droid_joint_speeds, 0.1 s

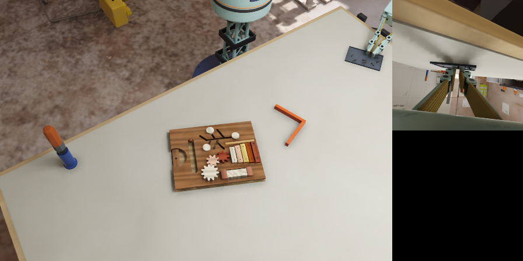R joints -54 81 92 -52 73 -5, 558 299 29, 27 -89 -36, 96 29 0, 11. Torso joints 295. Base. Camera 1098 -937 1103, -47 29 -83, 54 84 -1

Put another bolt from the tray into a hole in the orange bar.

[0.00, 0.00, 0.00, 0.00, 0.00, 0.00, 0.94, 0.000, 0.000, 0.000, 0.00]
